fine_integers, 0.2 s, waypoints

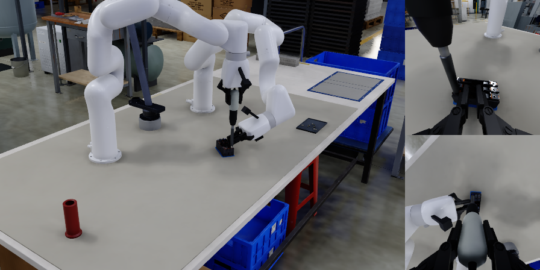R 446 -18 244, 0 1 -100, -57 -82 -1, 36. L 434 22 56, -47 -82 -34, -87 50 0, 13. Camera 1234 -1352 788, -52 75 -41, 82 58 2
44589,-1770,24387,-29924,9390,1,3619,43421,2187,5586,9902,-17114,6957,1301

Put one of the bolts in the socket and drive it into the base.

44581,-1760,24216,-29919,9403,4,0,43417,2188,5573,9907,-17116,6948,1300
